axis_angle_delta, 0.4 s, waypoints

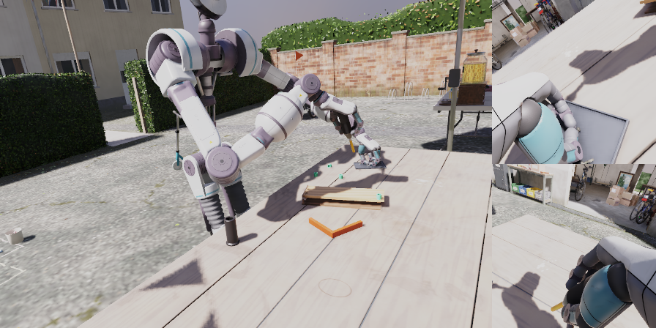R 556 183 1038, -1 37 -93, 98 18 6, 25, tips 23 36 153, 34 79 153, 8 82 153. L 528 549 760, 4 -6 -100, -98 21 -5, 0, tips 25 -49 132, 27 -69 134, 9 -54 89. Base. Camera 1056 -1065 1352, -61 73 -31, 78 61 -11

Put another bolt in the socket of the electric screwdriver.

right position: 0.0 0.0 0.1; rotation: -0.95 -0.29 0.05 0.1; gripper: 0.9; thumb: 0.1 2.6 -0.9; index: -0.2 -1.1 -0.4; middle: 0.0 -1.4 -0.6
left position: -0.1 -0.1 -0.2; gripper: 0.0; thumb: 0.0 -0.2 0.1; index: 0.0 0.3 0.1; middle: -0.1 -0.1 0.4
base: 0.0 0.0 0.0
